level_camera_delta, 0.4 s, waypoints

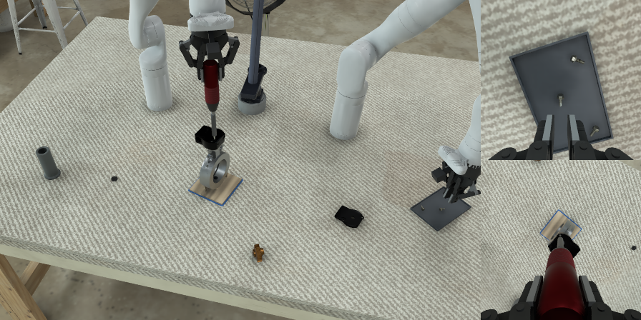R -68 573 872, 0 100 -1, -99 0 -16, 35. L 580 918 797, -1 100 0, -30 -1 96, 13. Camera 989, 0 70 71, 100 0 0

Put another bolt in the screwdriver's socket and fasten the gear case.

R500499500500500500490 L504511501500500498500
